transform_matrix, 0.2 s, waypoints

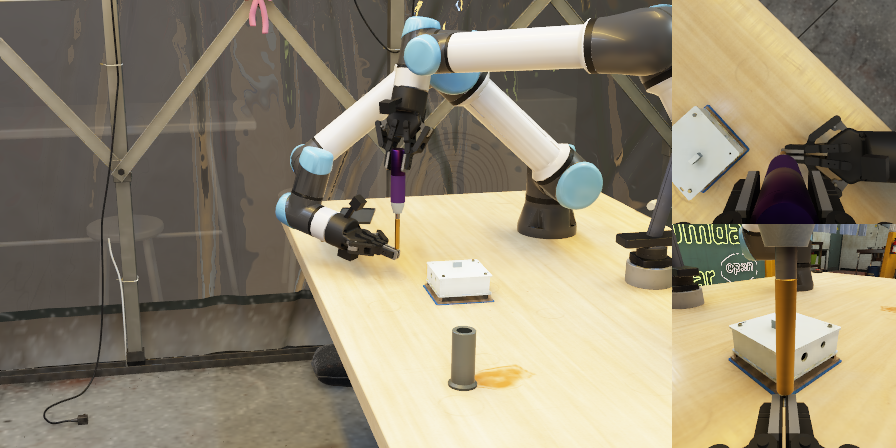R 547 -136 63, -69 69 -20, 71 71 0, 2. L 531 -118 271, 22 20 -96, 71 -71 1, 32. Camera 979 1712 656, -16 -95 -27, -99 17 -1
right matrix: -0.141 0.708 -0.692 0.547 0.141 0.706 0.694 -0.136 0.980 0.000 -0.200 0.063; gripper: 0.002
left matrix: 0.672 0.707 0.219 0.531 0.679 -0.707 0.200 -0.118 0.296 0.014 -0.955 0.271; gripper: 0.032

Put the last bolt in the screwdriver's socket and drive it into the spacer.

right matrix: -0.140 0.708 -0.692 0.547 0.139 0.706 0.694 -0.136 0.980 0.001 -0.198 0.064; gripper: 0.000
left matrix: 0.672 0.707 0.219 0.529 0.677 -0.707 0.203 -0.118 0.298 0.012 -0.954 0.271; gripper: 0.022
